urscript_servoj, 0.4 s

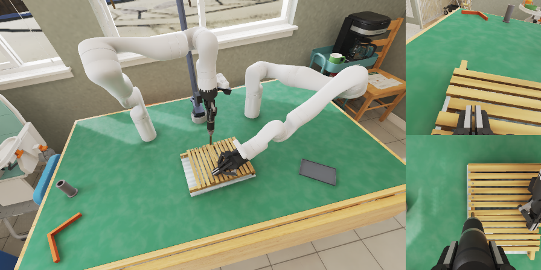R joints 11 45 -88 93 -135 -86 -7, 283 20 263, -1 0 -100, 100 7 -1, 36. L joints -29 79 -62 117 2 0 80, 457 -1 69, 7 -86 -50, -97 -17 15, 3. Camera 908 -95 795, -69 8 -72, 21 97 -10
servoj([0.1849, 0.7845, -1.5284, 1.6249, -2.3622, -1.4985, -0.1193]) # right
rq_move(147) # right
servoj([-0.5137, 1.3701, -1.0830, 2.0467, 0.0315, -0.0027, 1.4007]) # left
rq_move(247) # left

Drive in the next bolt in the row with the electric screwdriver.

servoj([0.1933, 0.7828, -1.5203, 1.6324, -2.3580, -1.4972, -0.1276]) # right
rq_move(175) # right
servoj([-0.5117, 1.3704, -1.0793, 2.0452, 0.0307, -0.0017, 1.4000]) # left
rq_move(234) # left
